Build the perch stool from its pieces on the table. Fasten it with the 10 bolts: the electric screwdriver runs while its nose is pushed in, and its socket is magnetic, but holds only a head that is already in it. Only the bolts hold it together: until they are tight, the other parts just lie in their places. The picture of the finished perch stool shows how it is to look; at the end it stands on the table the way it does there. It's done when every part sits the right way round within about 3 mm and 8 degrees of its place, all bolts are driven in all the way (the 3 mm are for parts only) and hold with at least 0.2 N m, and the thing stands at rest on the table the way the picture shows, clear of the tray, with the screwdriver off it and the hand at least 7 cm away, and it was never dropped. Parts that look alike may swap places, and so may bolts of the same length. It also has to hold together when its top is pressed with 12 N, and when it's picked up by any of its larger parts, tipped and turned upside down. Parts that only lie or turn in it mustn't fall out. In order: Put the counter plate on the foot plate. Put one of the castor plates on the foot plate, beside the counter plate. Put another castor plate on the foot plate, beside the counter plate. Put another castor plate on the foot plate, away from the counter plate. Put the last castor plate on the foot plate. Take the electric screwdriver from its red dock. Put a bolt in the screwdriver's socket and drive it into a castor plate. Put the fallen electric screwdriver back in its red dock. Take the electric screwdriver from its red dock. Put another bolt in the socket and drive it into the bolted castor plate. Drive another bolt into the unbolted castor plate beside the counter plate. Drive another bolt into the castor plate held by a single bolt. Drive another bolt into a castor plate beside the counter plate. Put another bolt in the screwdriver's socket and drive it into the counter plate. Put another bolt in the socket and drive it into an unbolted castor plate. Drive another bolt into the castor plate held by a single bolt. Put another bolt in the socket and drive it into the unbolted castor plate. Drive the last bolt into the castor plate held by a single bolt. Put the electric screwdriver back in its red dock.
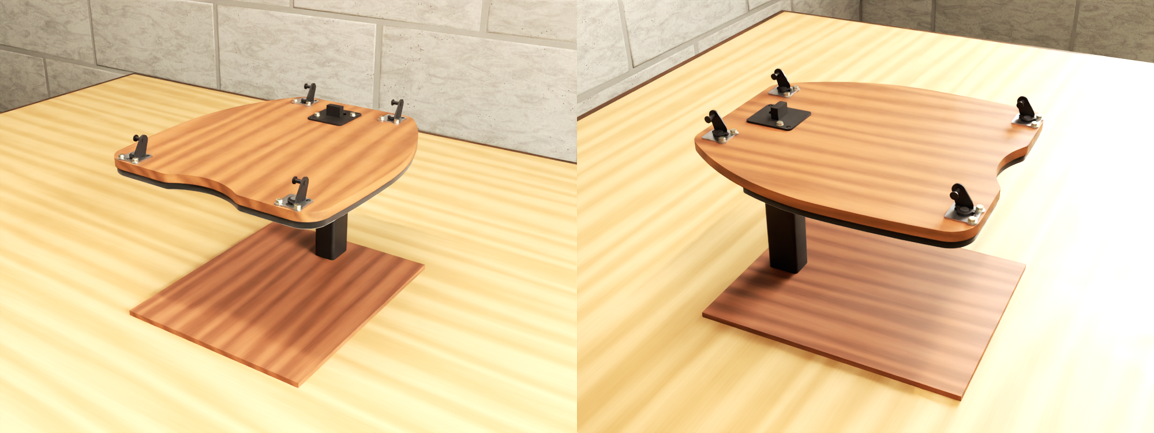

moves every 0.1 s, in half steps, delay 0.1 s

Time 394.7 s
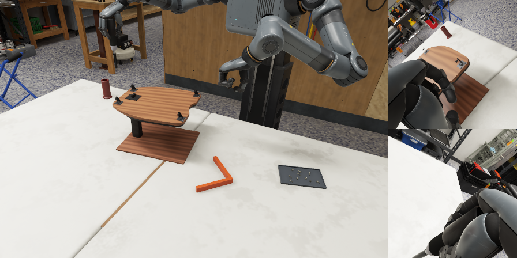C532 R412570552496600498417495444019t517526623i525564625m506561624r486543557e476549643 L534593461500600504586502450003t517469607i525443608m506456574r487460567e635575474

R567468434498490500500 L567534478498464500500t503481491i499517489r500500497
R566470436498490500500 L567534478498464500500i499509495m500500497r500500497
R566470436500490498500e467464476 L567534476500464500500t499504504i501491504m500500503r500500503
R565470433500490498500i498477490 L569534476500464498500i501491504
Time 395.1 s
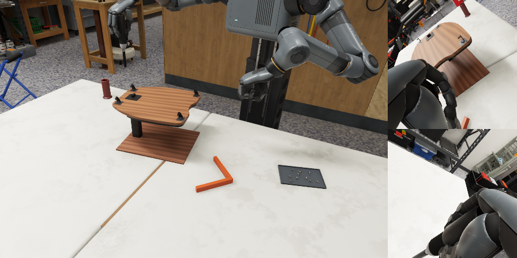C532 R426564537496600497422495438019t517526623i525564625m506561624r486543557e469543638 L548600456499600503597502476000t518461604i524450605m506456571r487460563e650576487

R565470432500490500500 L569534476500464498500
R563470431498490500500 L567532476498464500500
R563468431498490500500e461476445 L569530476498464500500e536504569
R567470432498490500500 L570528474500464498500
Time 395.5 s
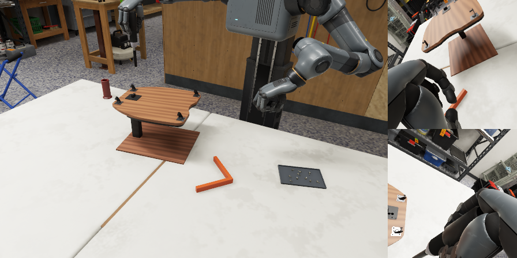C532 R440557522496600497426495433019t517526623i525563624m506561624r486543557e460535627 L563607451498600503600502504000t517466607i525442609m506456575r487460567e660575502

R571470434500488500500 L568528470500464498500
R571470434500488500500 L569528466498464500500
R571468432498490500500 L569526466498464500500
R571466432498490500500 L569526466500464498500
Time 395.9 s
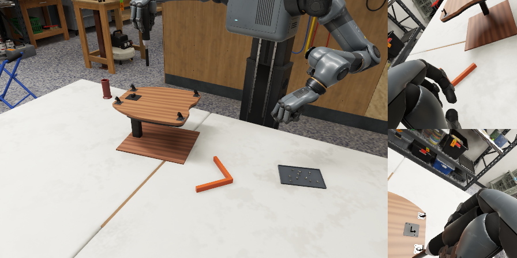C532 R456551507496600497432495427019t517526623i525563624m506560624r486543557e453534609 L579613444498600502595501531000t517466607i525442609m506456575r487460567e664575515

R571464432498490500500e480498399 L569526464500462498500
R567468434498490498500 L565524466500462500500
R564470437498490498500 L563524467500464500500
R561476447498490500500 L558522469498464498500
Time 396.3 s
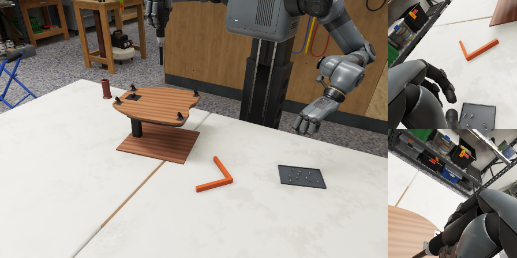C532 R471545492497600497438496422019t517526623i525563624m506560624r486543557e450534587 L594619436498600502582501557000t517466607i525442609m506456575r487460567e664577523

R558484457498490500500 L552522472498464498500
R559498467500490500500 L545516477500462498500
R560510471500490500500 L538514483500462498500
R564526468498490500500 L530510484498468500500
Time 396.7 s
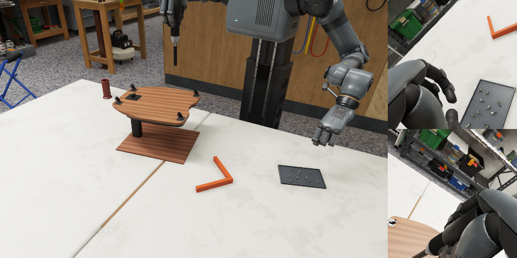C532 R484543483497600497443495418019t517526623i525563624m506560624r486543557e452534573 L605623430498600502563500578000t517466607i525442609m506456575r487460567e660580528

R569538462498490500500e516510452 L524508487498478500500
R572546459500490500500 L517506492500486498500e483510508
R572550457500490500500 L506504497
R572552457500490500500
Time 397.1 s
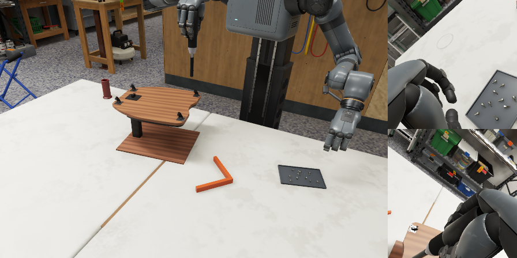C532 R500552474497600496450495414019t517526623i525563624m506560624r486543557e456537561 L609625427498600501550500587000t517466607i525442609m506456575r487460567e657582530

R569552460498490500500
R565554464498490500500
R561550467498490498500
R554546472498490498500m500487494e524512469
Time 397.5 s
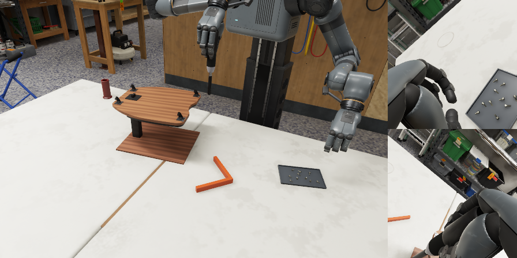C532 R515564465497600496457495410019t517526623i525563624m506560624r486543557e463542551 L609625427499600501550500587000t517466607i525442609m506456575r487460567e657582530

R543544477500490500500
R528538485500490500500
R515532494498492500500
R506522499
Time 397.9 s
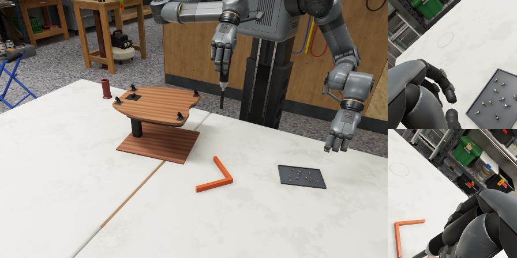C532 R523574461497600496463495407019t517526623i525563624m506560624r486543557e466545548 L609625427499600501550500587000t517466607i525442609m506456575r487460567e657582530

hold
hold
hold
hold
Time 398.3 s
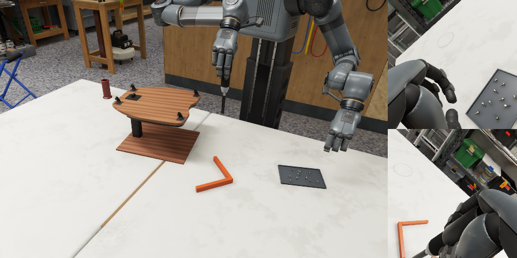C532 R523576460498600495464494407019t517526623i525563624m506560624r486543557e466546548 L609625427499600501550500587000t517466607i525442609m506456575r487460567e657582530

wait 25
Rt506535486
hold
hold
hold
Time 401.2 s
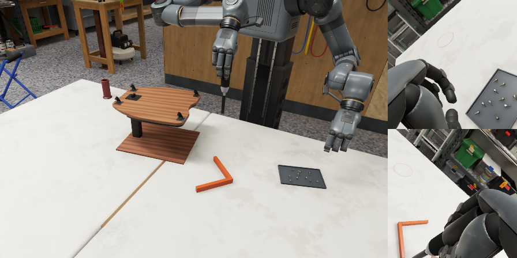C532 R523576460498600495464494407019t517526623i525563624m506560624r486543557e466546548 L609625427499600501550500587000t517466607i525442609m506456575r487460567e657582530

hold
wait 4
L498502500500504500500
L494504499498510500500
L490506497498520500500
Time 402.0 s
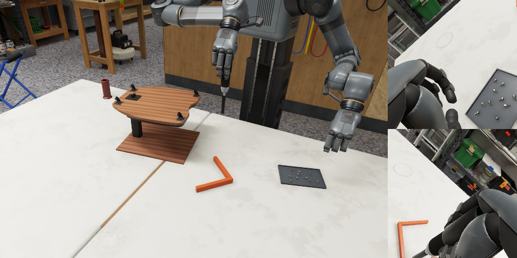C532 R523576460498600495464494407019t517526623i525563624m506560624r486543557e466546548 L609626427499600501553500585000t517466607i525442609m506456575r487460567e658582529

L486508496498530500500
R500498500 L482510496498534500500
L480512496498534500500
L476514495498534500500
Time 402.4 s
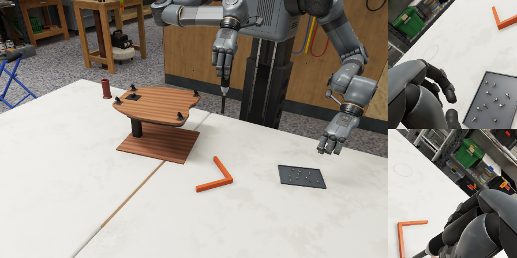C532 R523576460498600495464494407019t517526623i525563624m506560624r486543557e466546548 L605628426499600499572501569000t517466607i525442609m506456575r487460567e662578523

L472516497498536498500
L468518500498536498500
L466520502500534500500
L467522504500534500500
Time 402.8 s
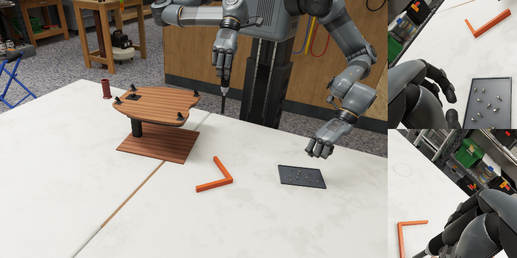C532 R523576460498600495464494407019t517526623i525563624m506560624r486543557e466546548 L598632426501600498588500547000t517466607i525442609m506456575r487460567e663576514

L469522508498536500500
L470520514498536500500
L473518519498534500500
L477516519498534500500
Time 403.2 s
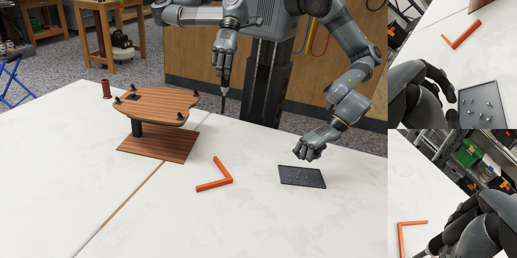C532 R523576460498600495464494407019t517526623i525563624m506560624r486543557e466546548 L591637428500600497598500522000t517466607i525442609m506456575r487460567e663575507

L482518518498534498500
L484516516498536498500
L486516514498536500500
L489518511500534500500
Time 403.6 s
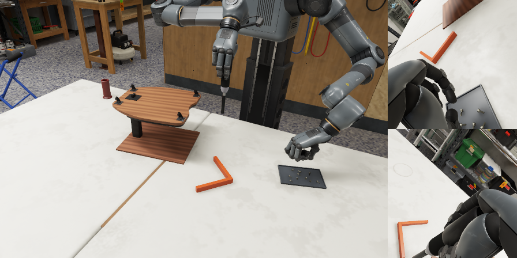C532 R523576460498600495464494407019t517526623i525563624m506560624r486543557e466546548 L588641432500600495600499494000t517466607i525442609m506456575r487460567e661574501

L491518507500534498500
L495518505498534498500
L498516504498534498500
L498514504498530500500
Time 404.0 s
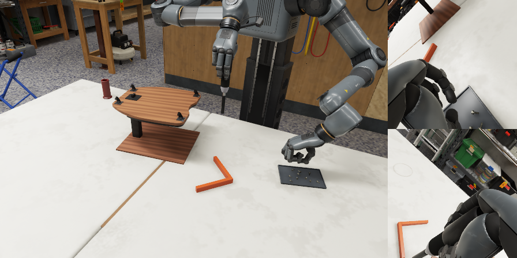C532 R523576460498600495464494407019t517526623i525563624m506560624r486543557e466546548 L586645433500600494595498468000t517466607i525442609m506456575r487460567e658574495

L500512502500524500500
Rt505535486 L502508500500516498500
L500502500
hold
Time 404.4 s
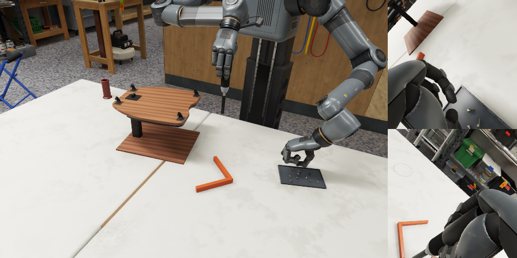C532 R523576460498600495464494407019t517526623i525563624m506560624r486543557e466546548 L586647434500600494590497456000t517466607i525442609m506456575r487460567e656574492

Ri498477490
hold
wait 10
R500498502502498500500 L502502502
R500498502500490500500 L503514506500502500500
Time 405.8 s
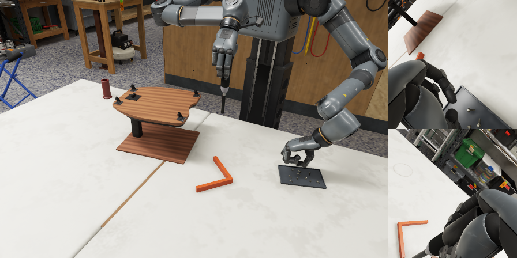C532 R523576461498600496465495407019t517526623i525563624m506560624r486543557e466545548 L586647434500600493590497457000t517466607i525442609m506456575r487460567e656574492

R498496502500482500500 L507524509
R498496502500474500500 L507526511500502500500
R500496502500466500500 L505524511500504500500
R500498502500464500500 L501520506500504500500
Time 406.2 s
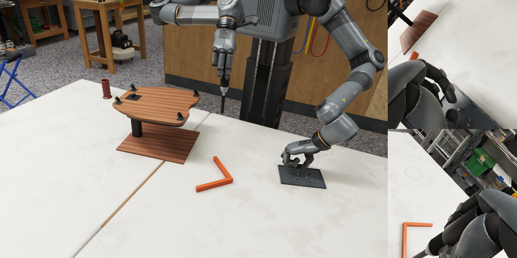C532 R523576461498600495483495402019t517526623i525563624m506560624r486543557e463545552 L588653436500600494589497455000t517466607i525442609m506456575r487460567e656575493

R498498500500464500500 L500514502
R498498500500464498500t506535486e483486522
R498498502500464498500 L502502500
R498496502498464500500
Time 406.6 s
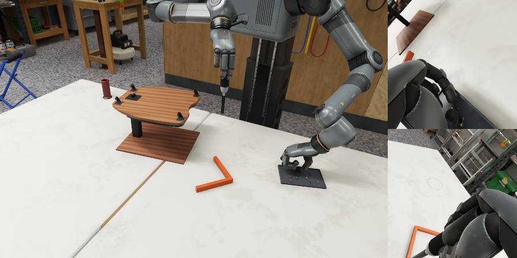C532 R523576461500600495511495401019t517526623i525563624m506560624r486543557e460542556 L588655436500600494589497454000t517466607i525442609m506456575r487460567e655575493

R500496500498464500500 L500500502
R500496500500464500500
R500496500500464500500
R500498500500464500500
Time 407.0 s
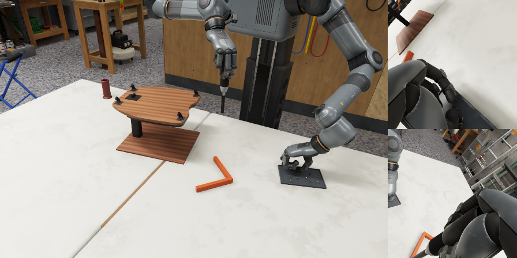C532 R523576461501600495539495408019t517526623i525563624m506560624r486543557e458540558 L588655436500600494589497454000t517466607i525442609m506456575r487460567e655575493

R500498500502464500500i498476490
R500498500500464498500
R500498500500466498500
R498498500500464500500
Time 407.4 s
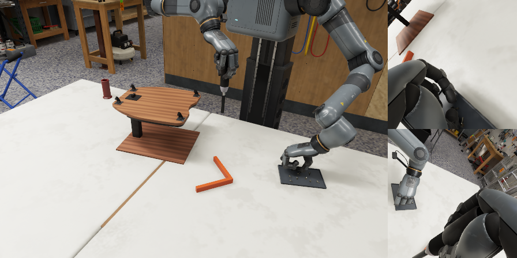C532 R524576461503600496562495422019t517526623i525563624m506560624r486543557e458538558 L588655436500600494589497454000t517466607i525442609m506456575r487460567e655575493

R500496500500464500500
R500498500500464500500
R498496500500464500500
R500496500500464500500
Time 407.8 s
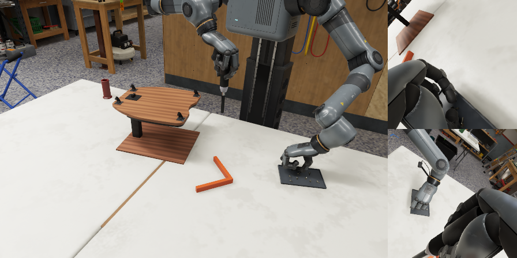C532 R524576461504600497581495442019t517526623i525563624m506560624r486543557e460537554 L588655436500600494589497454000t517466607i525442609m506456575r487460567e655575493

R500498500500464500500e511494477
R500498502500464500500
R500498502500464500500
R500496500500464500500
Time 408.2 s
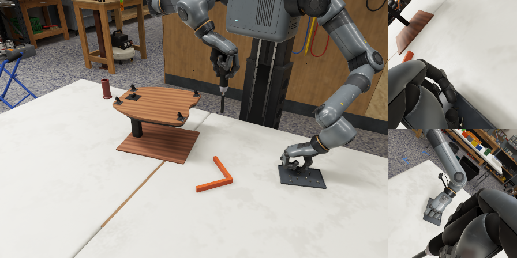C532 R524576462505600498594495467019t517526623i525563624m506560624r486543557e463537549 L588655436500600493589497454000t517466607i525442609m506456575r487460567e655576493

R500496500500466500500
R500498500500474500500
R500498500500482502500
hold
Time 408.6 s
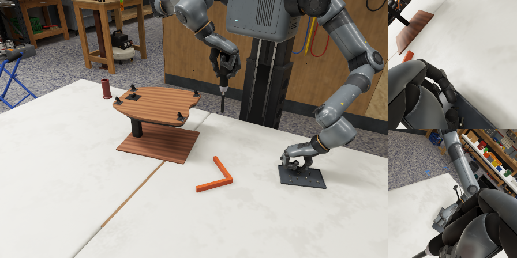C532 R523576461505600499599495487019t517526623i525563624m506560624r486543557e466537544 L588655436500600494589497454000t517466607i525442609m506456575r487460567e655576493

R502496502500498500500
hold
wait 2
L500500500
L500502500
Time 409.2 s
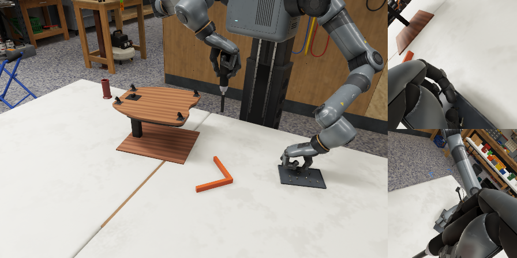C532 R524576462505600499599495488019t517526623i525563624m506560624r486543557e466537544 L588655436500600494589497454000t517466607i525442609m506456575r487460567e655576493

Rm500488495 L500504500
L500504500
L500504500
hold
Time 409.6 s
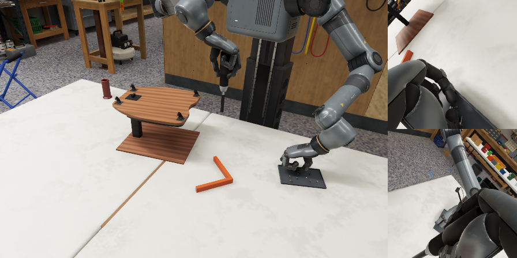C532 R524576462505600499599495488019t517526623i525563624m506560624r486543557e466537544 L588656436500600494589497454000t517466607i525442609m506456575r487460567e655576493

Ri498476489 L500500500
Rt505535486 L502500502
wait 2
L500500500i500500501
hold
